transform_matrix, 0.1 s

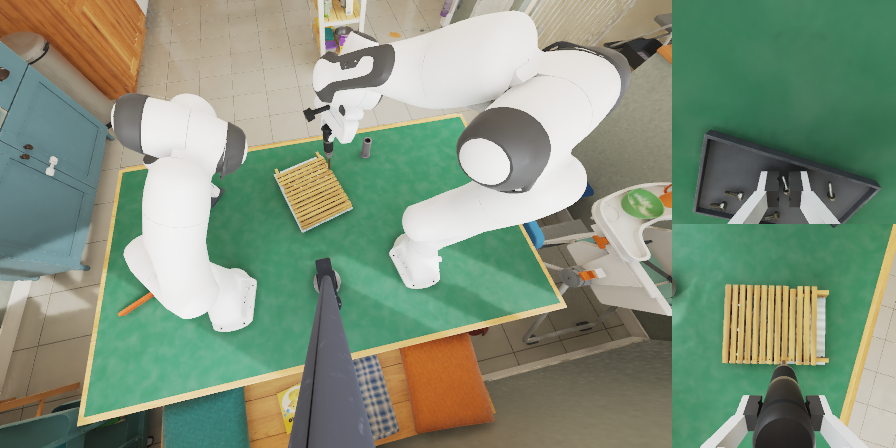R 460 -100 286, -12 39 -91, 96 29 0, 36. L 472 470 17, 0 0 -100, 26 97 0, 7. Camera -105 -12 887, 35 -7 -93, -21 -98 0
right matrix: -0.267 0.956 -0.117 0.460 0.873 0.292 0.391 -0.100 0.408 0.002 -0.913 0.286; gripper: 0.036
left matrix: -0.966 0.257 0.003 0.472 0.257 0.966 0.000 0.470 -0.003 0.001 -1.000 0.017; gripper: 0.007

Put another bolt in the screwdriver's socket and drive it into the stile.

right matrix: -0.267 0.956 -0.117 0.460 0.873 0.292 0.391 -0.101 0.408 0.002 -0.913 0.287; gripper: 0.000
left gripper: 0.004
